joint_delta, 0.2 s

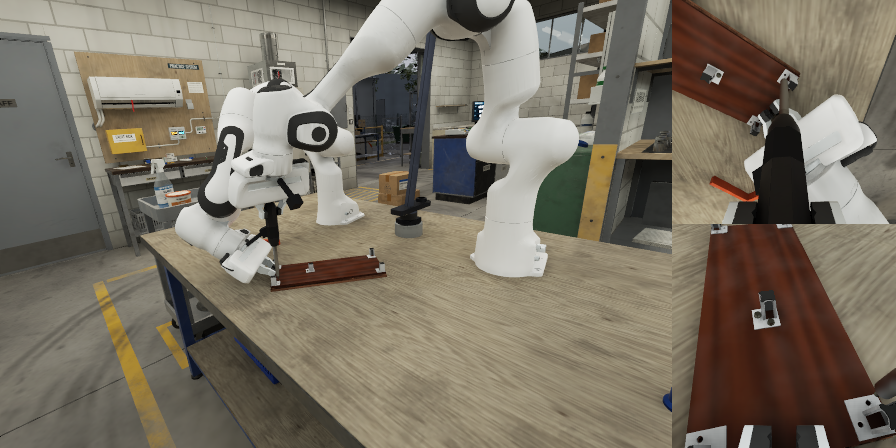R joints 4 48 15 103 40 68 34, 534 -72 790, -58 59 -56, 71 71 1, 14. L joints 12 17 24 120 10 36 -63, 549 -8 972, 2 -27 -96, 100 0 2, 29. Camera 923 667 1168, -62 -72 -30, -74 67 -7

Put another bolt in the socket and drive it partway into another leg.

R501503500501500496498500 L512505487508507480492471
